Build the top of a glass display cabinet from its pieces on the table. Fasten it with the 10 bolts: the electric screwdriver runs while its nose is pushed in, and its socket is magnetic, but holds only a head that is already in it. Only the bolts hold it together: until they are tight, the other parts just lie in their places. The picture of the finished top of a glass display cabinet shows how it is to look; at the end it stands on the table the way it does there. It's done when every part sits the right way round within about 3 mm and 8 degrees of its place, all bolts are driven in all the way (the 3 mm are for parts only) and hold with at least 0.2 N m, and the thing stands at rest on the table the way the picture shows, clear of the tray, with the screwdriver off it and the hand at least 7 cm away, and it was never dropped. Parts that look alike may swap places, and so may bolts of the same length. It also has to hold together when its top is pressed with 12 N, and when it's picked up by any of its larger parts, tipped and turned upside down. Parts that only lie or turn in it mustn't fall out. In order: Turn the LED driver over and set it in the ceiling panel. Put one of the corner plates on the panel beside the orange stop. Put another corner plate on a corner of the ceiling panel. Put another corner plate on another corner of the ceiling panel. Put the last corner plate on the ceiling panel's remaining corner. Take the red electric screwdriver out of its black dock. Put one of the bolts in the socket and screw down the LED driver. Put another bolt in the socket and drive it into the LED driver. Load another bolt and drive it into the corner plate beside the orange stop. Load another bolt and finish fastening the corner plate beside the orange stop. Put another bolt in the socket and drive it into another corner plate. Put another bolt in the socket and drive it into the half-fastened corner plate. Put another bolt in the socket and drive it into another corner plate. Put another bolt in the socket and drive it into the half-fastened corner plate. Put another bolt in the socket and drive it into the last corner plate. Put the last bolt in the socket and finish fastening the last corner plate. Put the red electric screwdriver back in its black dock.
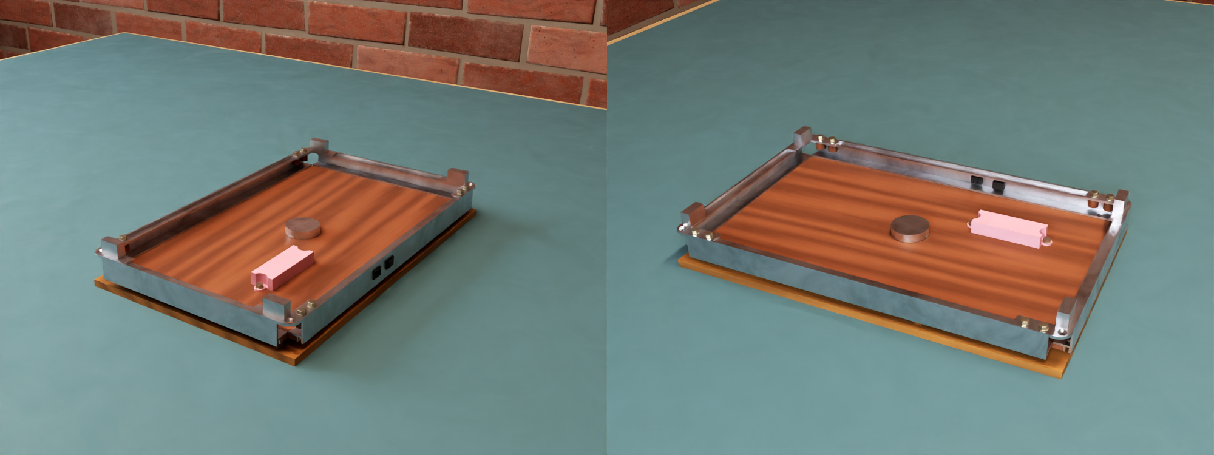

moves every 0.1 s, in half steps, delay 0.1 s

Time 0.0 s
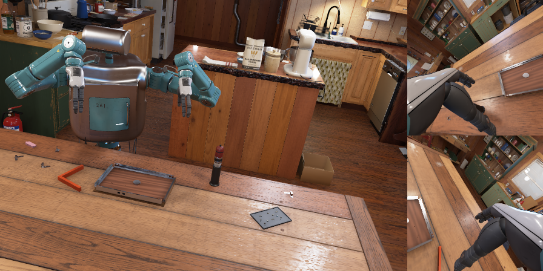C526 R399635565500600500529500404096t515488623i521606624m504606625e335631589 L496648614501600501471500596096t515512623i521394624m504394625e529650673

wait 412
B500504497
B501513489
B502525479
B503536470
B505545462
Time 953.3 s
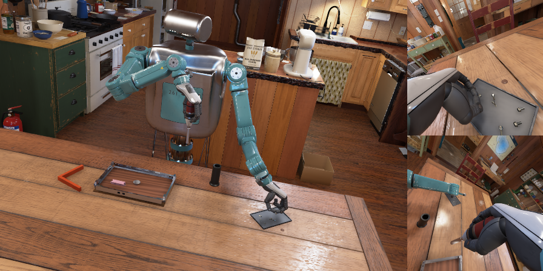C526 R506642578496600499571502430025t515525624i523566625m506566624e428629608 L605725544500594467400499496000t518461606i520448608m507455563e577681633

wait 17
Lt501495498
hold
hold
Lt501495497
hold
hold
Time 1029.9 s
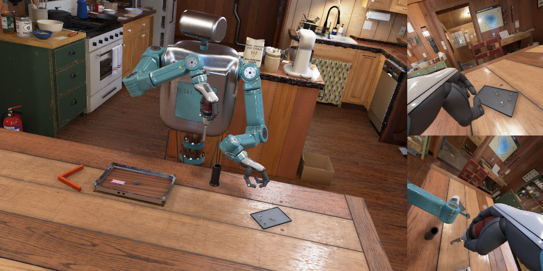C526 R524642587496600500571503429025t515525624i524566625m506566624e444626617 L590706557521588456403523499003t518466606i518440608m507456574e590681642

L594524499499434520500
L586526503500430521500
L577526508500428521500e483472445
L563528513499432520500
L549528515499438517500
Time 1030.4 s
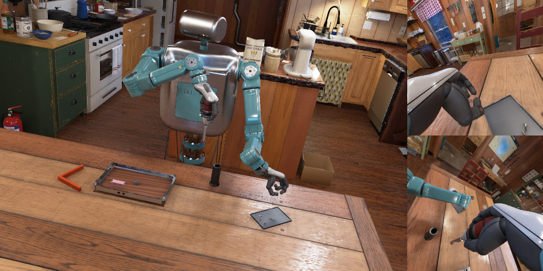C526 R523642587496600500571502429025t515525624i524566625m506566624e444626617 L611713558527592470416507446003t518466606i518440608m507456574e586677632

L532524517501448516500
L519516515502462511500
L508508509
L503502503499496501500
hold
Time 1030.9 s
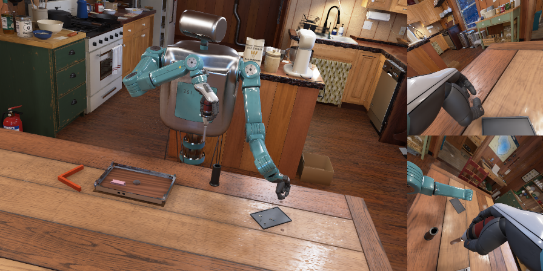C526 R523642587496600500571503429025t515525624i524566625m506566624e444626617 L617717562526594479439499421003t518466606i518440608m507456574e584672624

L500500500500500500500
Rt504534487
hold
hold
B501499500
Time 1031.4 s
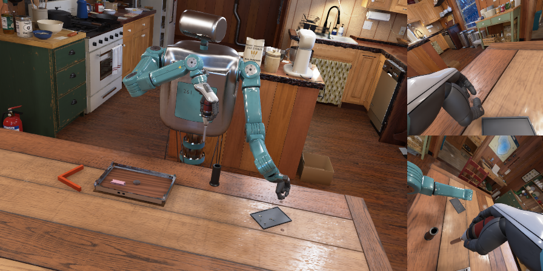C526 R523642587496600500571503429025t516525624i524566625m506566624e444626617 L617717562526594479439499421003t518466606i518440608m507456574e584672624

B509494500
Rt503533487 B522487500
B534480500
B541475500
B542474500
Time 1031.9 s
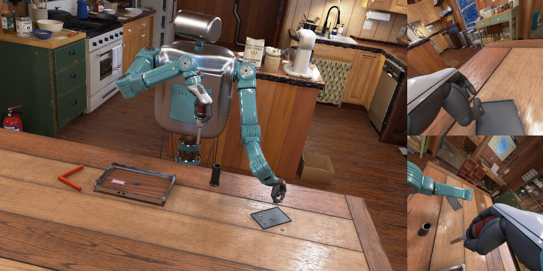C526 R513642575496600500571503429025t516525624i524566625m506566624e434626605 L607718550526594479439499421003t518466606i518440608m507456574e574672612

B537477500
B527483500
B513492500
hold
hold
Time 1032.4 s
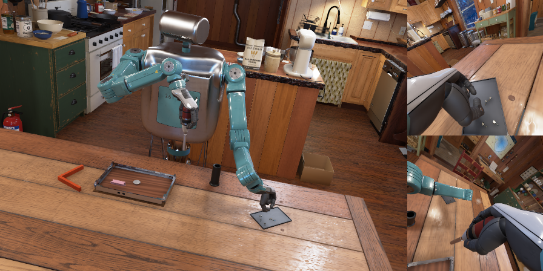C526 R503642564497600500571503429025t516525624i524566625m506566624e424626594 L597718539526594479439499421003t518466606i518440608m507456574e564672601

hold
Rt502533487
hold
hold
hold
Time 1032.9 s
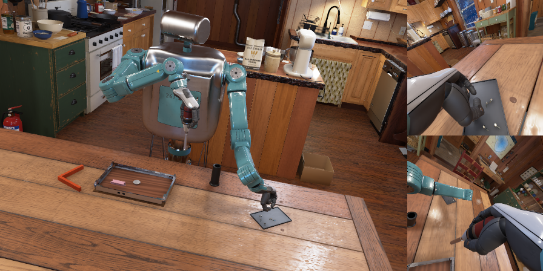C526 R504642564496600500571503429025t516525624i524566625m506566624e425626595 L598717539526594479439499421003t518466606i518440608m507456574e565672601

hold
hold
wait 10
L501510501497502500500
L501522504
L501526504
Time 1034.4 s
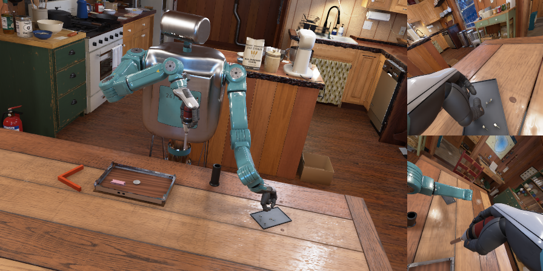C526 R504642564496600500571503429025t516525624i524566625m506566624e425626595 L598719539526594478438498421003t518466606i518440608m507456574e564673602

L501522501503498500500
L501512501
hold
hold
L500500500
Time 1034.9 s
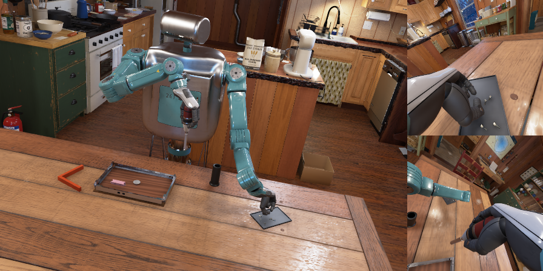C526 R504642564496600500571503429025t516525624i524566625m506566624e425626595 L598723540526594479439499421003t518466606i518440608m507456574e564672602

hold
hold
hold
hold
Ri498488497
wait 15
Ri499487496
hold
hold
hold
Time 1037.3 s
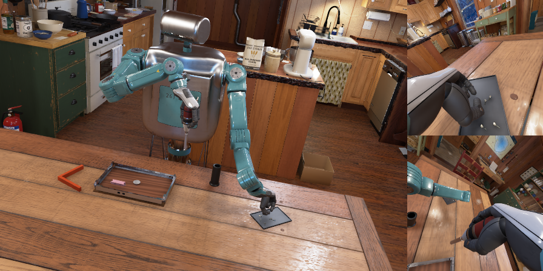C526 R504642564496600500571503429025t516525624i525566625m506566624e425626595 L598723540526594479439499421003t518466606i518440608m507456574e564672602

hold
hold
hold
hold
hold
hold
hold
Rm499487495
hold
hold
hold
hold
hold
hold
hold
hold
Ri497487496
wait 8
L503502497
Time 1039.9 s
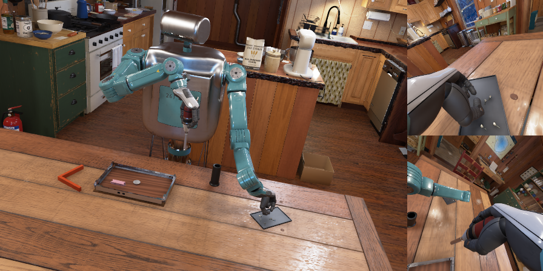C526 R504642564496600500571503429025t516525624i524566625m506566624e425626595 L598723540526594479439499421003t518466606i518440608m507456574e564672602

L505504493
L506504492
L506504492500498500500
L508504490
L508504490
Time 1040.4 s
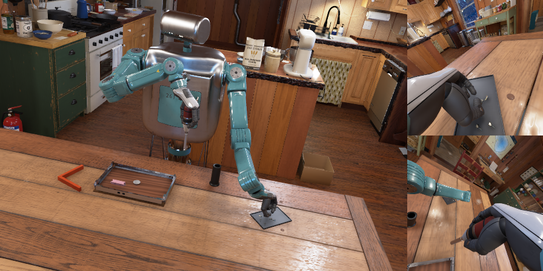C526 R504642564496600500571503429025t516525624i524566625m506566624e425626595 L600724538526594480440499420003t518466606i518440608m507456574e564669599

L506506492
L505506493
L505504493499498499500
L504504496
L503506494
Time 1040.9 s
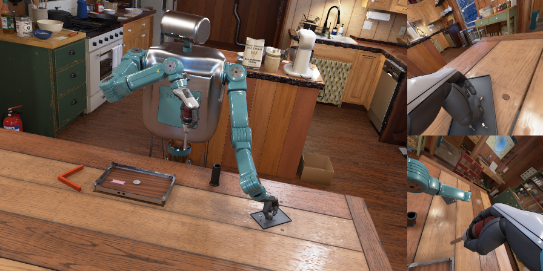C526 R504642564496600500571503429025t516525624i524566625m506566624e425626595 L601725536527594479440499420003t518466606i518440608m507456574e564667596

L503506497
L503506497
L503506497
L500506497
L500506497
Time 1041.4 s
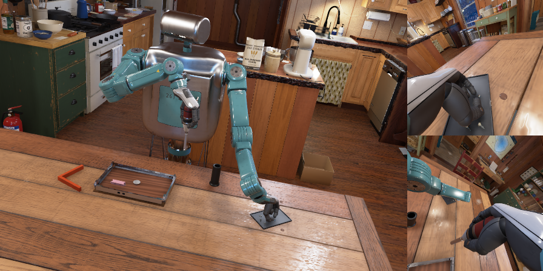C526 R504642564496600500571503429025t516525624i524566625m506566624e425626595 L602727535527594479440499420003t518466606i518440608m507456574e564665594

L500506500
L500504500
L500504500
hold
L500502500
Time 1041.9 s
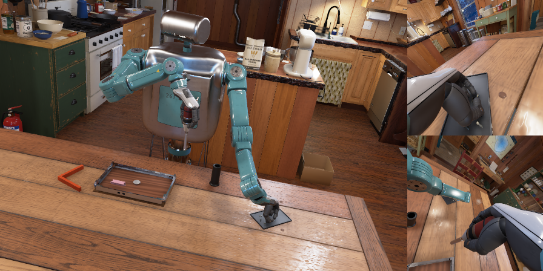C526 R504642564496600500571503429025t516525624i524566625m506566624e425626595 L602728535527594479440499420003t518466606i518440608m507456574e564664594

Rt502533487 L500504500
hold
L500504500
L501506501
L500500500
hold
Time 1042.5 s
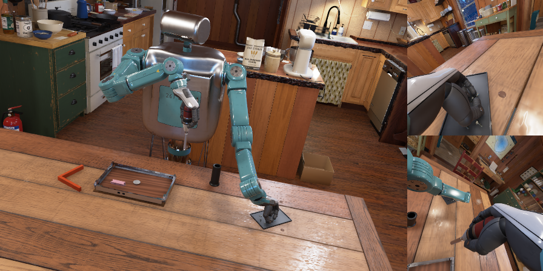C526 R504642564496600500571502429025t515525624i524566625m506566624e425626595 L602729535527594479440499420003t518466606i518440607m507456574e564664593

Li500501501
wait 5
L501504501
L500506500
L500506500i500499500
hold
hold
hold
hold
Lt500498501i500502501
Lt500496501i500504501
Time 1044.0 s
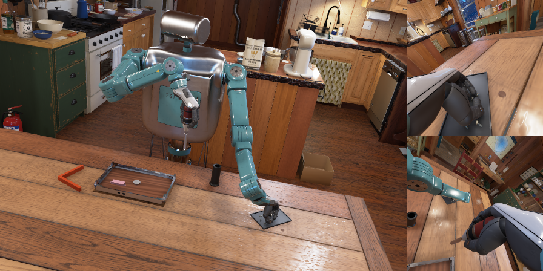C526 R504642564496600500571502429025t515525624i524566625m506566624e425626595 L602729535527594479440499420002t518465606i518440607m507456574e564664593

hold
Li501505500
Li501505500
Lt499499500i500505500
Lt500502500i500501500
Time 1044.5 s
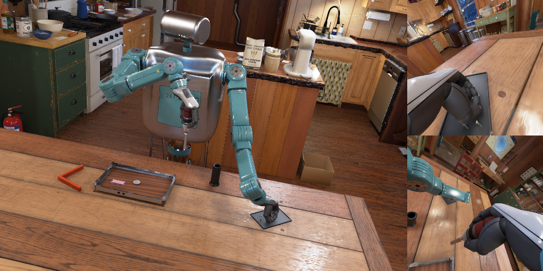C526 R504642564496600500571502429025t515525624i524566625m506566624e425626595 L602729535527594479440499420000t518461606i519446608m507456574e564664593

Lt499499499i500502499m500500498
Lt500498499m500500497
Li501502499m500500497
Lt500495498i501504498m500500497
Lm500500497
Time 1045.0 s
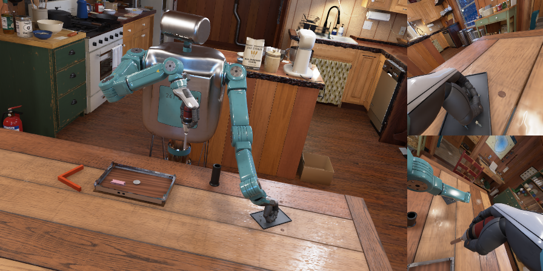C526 R504642564496600500571502429025t515525624i524566625m506566624e425626595 L602729535527594479440499420000t518461606i520448607m507456571e564664593

Li500505498m500500497
Lm500500497
L500502503m500500497
L500500503m500500497
L500494500m500500497
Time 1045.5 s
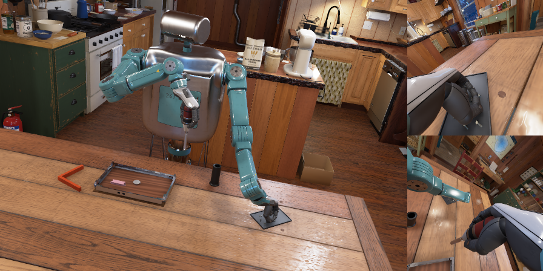C526 R504642564496600500571503429025t515525624i524566625m506566624e425626595 L602729535527594479440499420000t518461606i519449608m507456566e564664593

L500488500m500500497
L500484500m500499498
L501486501
L501492501
hold
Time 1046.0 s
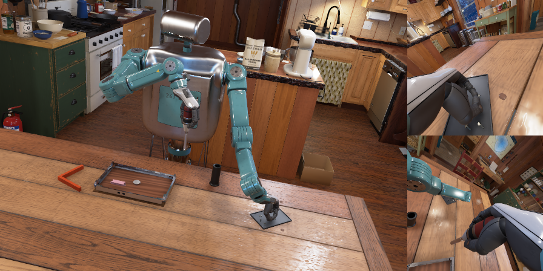C526 R504642564496600500571503429025t515525624i524566625m506566624e425626595 L602726535527594479440499420000t518461606i519449608m507455563e564665595

L500498500
hold
hold
hold
hold
hold
hold
hold
hold
hold
hold
hold
hold
hold
Li501505497
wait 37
Li501505496
hold
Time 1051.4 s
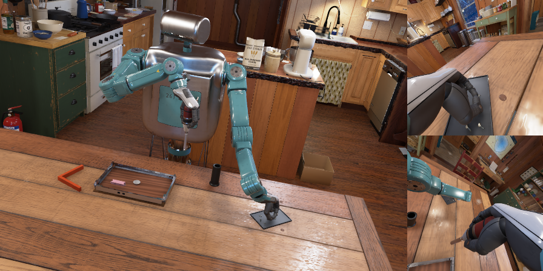C526 R504642564496600500571503429025t515525624i524566625m506566624e425626595 L602725535527594479440499420000t518461606i519449608m507455563e564665595

R503502506496504490500 L500482500496506504500t501496498
R506508513491508478500 L497460500490516509500
R508512515490510477500 L494450505482528516500
R508514509491510481500 L487452509479538522500
R510516502494508487500 L481456512473548527500
